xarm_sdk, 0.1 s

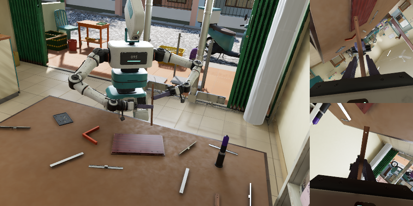R 485 36 939, 2 99 -13, -87 -5 -49, 18. L 457 65 989, 14 -97 -17, 87 4 49, 36. Base. Camera 1796 -477 1703, -82 34 -46, 34 94 9
right.set_servo_cartesian([485.5, 35.5, 939.2, -104.6, 59.7, -13.7])
right.set_gripper_position(118)
left.set_servo_cartesian([456.5, 65.5, 988.7, 109.5, 58.9, 25.2])
left.set_gripper_position(237)
base.move(0.0, 0.0, 0.0)

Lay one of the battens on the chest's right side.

right.set_servo_cartesian([485.3, 34.8, 939.2, -104.7, 59.7, -13.7])
right.set_gripper_position(66)
left.set_servo_cartesian([456.2, 67.1, 989.1, 109.4, 58.8, 25.2])
